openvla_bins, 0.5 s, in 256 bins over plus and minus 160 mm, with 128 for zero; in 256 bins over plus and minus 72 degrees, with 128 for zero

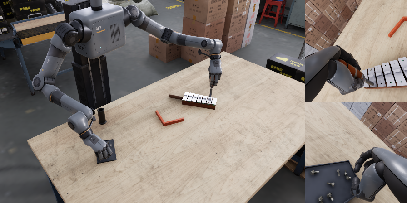R -240 272 1267, 11 82 56, 80 26 -54, 3, tips 17 33 108, 25 60 109, 6 44 75, -13 40 67. L 362 -120 1567, 1 79 61, -6 -61 79, 21, tips 17 -29 123, 25 -66 124, 6 -67 123, -14 -43 56. Base. Camera 991, -1 -81 -59

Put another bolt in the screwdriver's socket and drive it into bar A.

128 128 128 128 128 128 8 128 128 128 128 128 128 128 128 128 128 128 128 129 129 129 128 128 128 16 128 128 128 128 128 127 128 128 128 128 128 128 128 128 128
